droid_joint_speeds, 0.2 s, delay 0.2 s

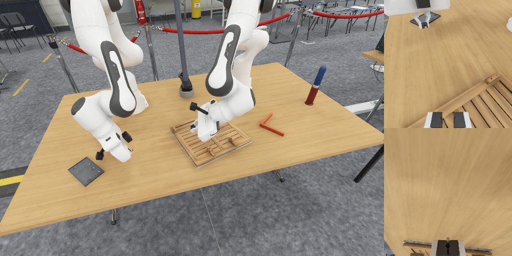R joints -2 15 -2 140 43 33 -147, 521 -371 846, 1 36 -93, -97 -24 -10, 2. L joints 26 29 8 115 79 51 45, 516 -74 903, -22 -81 -54, -97 26 0, 12. Camera 1155 -205 1467, -74 15 -65, 23 97 -5

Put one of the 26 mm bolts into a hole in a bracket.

[0.07, -0.04, 0.30, 0.03, 0.73, 0.02, 0.12, 0.99, 0.00, 0.00, 0.00, 0.00, 0.00, -0.01, 0.00, 0.85]
